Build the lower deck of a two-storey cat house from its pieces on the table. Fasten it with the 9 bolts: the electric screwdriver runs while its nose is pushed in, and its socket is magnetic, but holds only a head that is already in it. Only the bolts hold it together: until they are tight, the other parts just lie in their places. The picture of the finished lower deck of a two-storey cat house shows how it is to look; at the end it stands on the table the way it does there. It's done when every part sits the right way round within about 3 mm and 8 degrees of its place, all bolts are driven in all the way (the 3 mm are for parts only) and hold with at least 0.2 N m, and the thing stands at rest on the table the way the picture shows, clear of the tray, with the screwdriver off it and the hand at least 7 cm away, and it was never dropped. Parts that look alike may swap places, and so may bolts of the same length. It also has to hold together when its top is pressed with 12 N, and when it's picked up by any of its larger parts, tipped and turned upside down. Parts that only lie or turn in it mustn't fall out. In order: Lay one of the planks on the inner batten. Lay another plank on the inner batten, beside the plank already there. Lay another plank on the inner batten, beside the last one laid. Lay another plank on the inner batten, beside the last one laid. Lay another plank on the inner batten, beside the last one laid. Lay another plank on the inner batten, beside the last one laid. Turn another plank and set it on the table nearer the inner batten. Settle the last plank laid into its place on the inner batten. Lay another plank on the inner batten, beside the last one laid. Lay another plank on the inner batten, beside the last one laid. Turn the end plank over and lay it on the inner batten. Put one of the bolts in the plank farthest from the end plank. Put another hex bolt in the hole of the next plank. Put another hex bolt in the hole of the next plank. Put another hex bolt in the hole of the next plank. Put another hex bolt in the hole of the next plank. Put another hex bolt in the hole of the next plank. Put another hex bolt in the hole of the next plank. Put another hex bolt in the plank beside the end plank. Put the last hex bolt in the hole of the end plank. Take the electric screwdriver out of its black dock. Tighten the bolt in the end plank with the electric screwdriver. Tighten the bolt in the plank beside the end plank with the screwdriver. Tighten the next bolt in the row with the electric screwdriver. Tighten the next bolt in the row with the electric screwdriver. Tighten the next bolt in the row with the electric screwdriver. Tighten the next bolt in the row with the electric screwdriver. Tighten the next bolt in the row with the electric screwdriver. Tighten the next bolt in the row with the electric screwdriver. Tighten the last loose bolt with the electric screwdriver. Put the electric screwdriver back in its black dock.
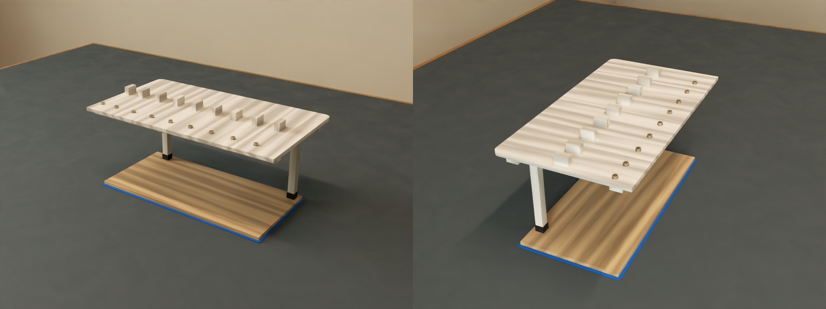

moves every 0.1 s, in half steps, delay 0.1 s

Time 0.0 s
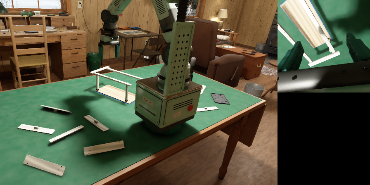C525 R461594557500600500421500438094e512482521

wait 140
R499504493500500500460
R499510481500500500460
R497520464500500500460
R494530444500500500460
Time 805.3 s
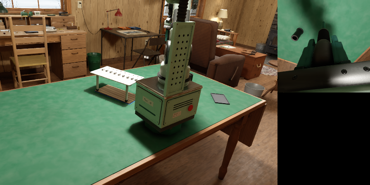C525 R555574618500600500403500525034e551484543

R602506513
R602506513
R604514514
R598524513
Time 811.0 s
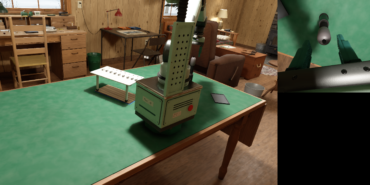C525 R603596624500600500403500526056e573500558

R499480502
R499492502
hold
R500500500
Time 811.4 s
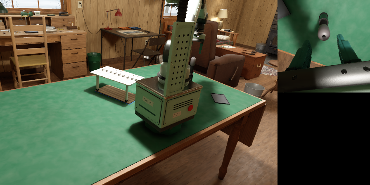C525 R603592624500600500403500526056e572498557

hold
hold
hold
hold
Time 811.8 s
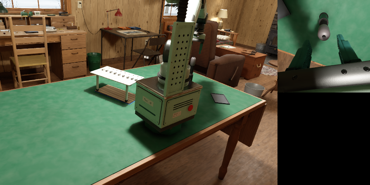C525 R603592624500600500403500526056e572498557

hold
hold
hold
hold
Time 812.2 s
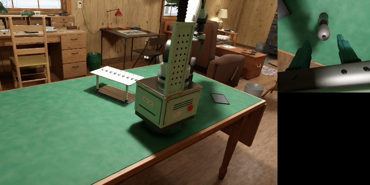C525 R603592624500600500403500526056e572498557

done
